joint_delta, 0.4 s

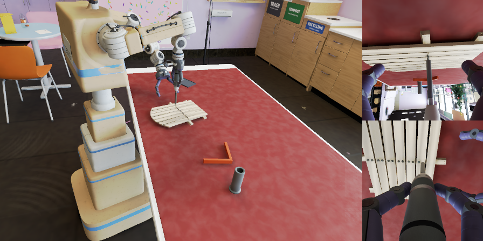R joints 103 4 -111 86 -70 13 82, 404 -97 169, 1 0 -100, 0 100 0, 26, tips 0 -21 145, 0 21 146. L joints 81 15 -125 81 -9 15 -21, 395 -16 73, -3 -72 -70, 100 -5 1, 109, tips 0 63 146, 0 -62 146. Torso joints 527. Base. Camera -244 -1176 758, 45 70 -56, 86 -51 6

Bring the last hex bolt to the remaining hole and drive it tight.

R496499498497502498498485t500526488i500463481 L500500500500500500500501t500500500i500500500 B500500500
